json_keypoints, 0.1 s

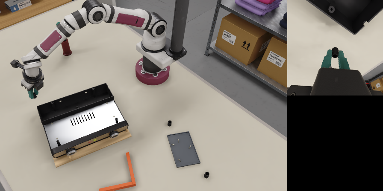R 534 -175 91, 10 -34 -94, 96 26 1, 15. Camera 692 695 970, -44 -48 -76, -75 66 1
{"arm": {"points": [521.3, -134.5, 203.0, 516.4, -179.4, 90.4, 550.6, -170.1, 90.8]}}

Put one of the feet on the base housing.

{"arm": {"points": [503.2, -89.7, 228.4, 499.6, -133.1, 115.6, 528.4, -125.4, 115.6]}}
